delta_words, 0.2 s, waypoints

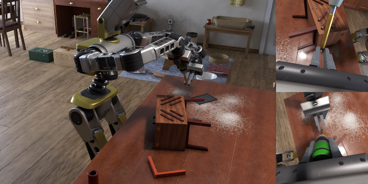R 245 570 1580, 29 81 50, 86 0 -51, 37. L 291 692 1662, -38 65 -65, -86 0 50, 12. Base. Camera 885, 1 41 91, 100 -2 0

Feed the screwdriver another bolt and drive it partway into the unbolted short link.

R left 3 up 6 near 3 tipaway 0 close 37 L right 1 up 2 away 2 tipaway 0
